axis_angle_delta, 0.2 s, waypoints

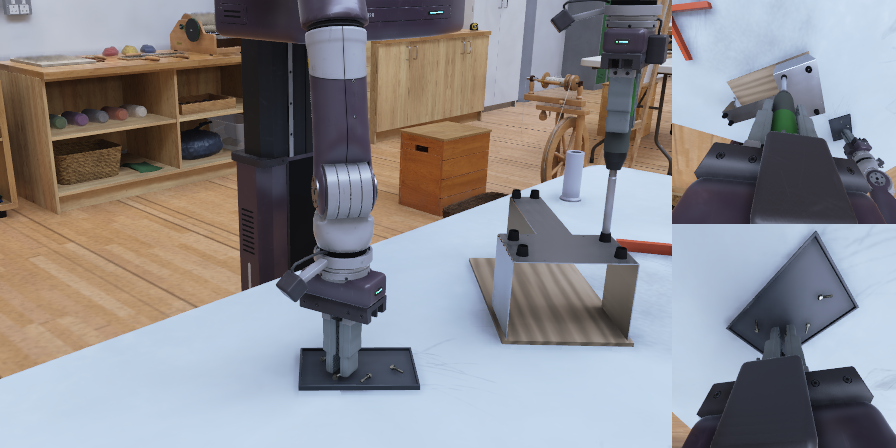R 390 -401 780, 0 0 -100, 97 25 0, 9. L 534 -11 1053, 2 0 -100, 24 -97 0, 32. Base. Camera 944 -971 1231, -67 67 -32, 71 71 1

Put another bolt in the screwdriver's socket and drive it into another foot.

right position: 0.0 0.0 -0.3; rotation: -0.64 -0.76 -0.12 0.1; gripper: 1.0
left position: 0.0 0.0 -0.4; rotation: 0.08 1.00 0.05 0.1; gripper: 2.2
base: 0.0 0.0 0.0
